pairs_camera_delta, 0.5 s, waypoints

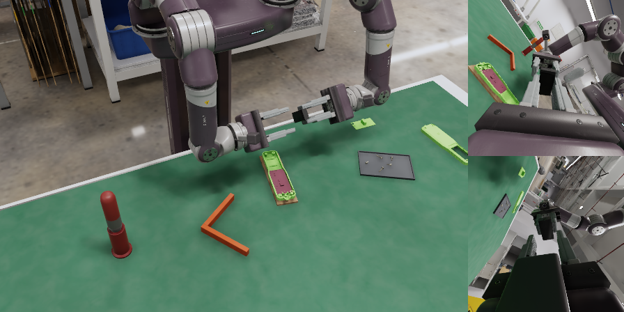R 132 -89 1168, 90 -29 31, -29 -96 -4, 43. L 186 -109 1189, -90 30 -32, -31 -95 -4, 27. Base. Camera 1682, 1 -72 -69

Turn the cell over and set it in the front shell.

R: position x=+28 y=-12 z=+13 rotation rx=+0.2 ry=-1.3 rz=-1.1 | L: position x=+0 y=+0 z=+0 rotation rx=+0.0 ry=-0.1 rz=+0.1 grip=-6 | base forward=+0 left=+0 turn_left=+0.0
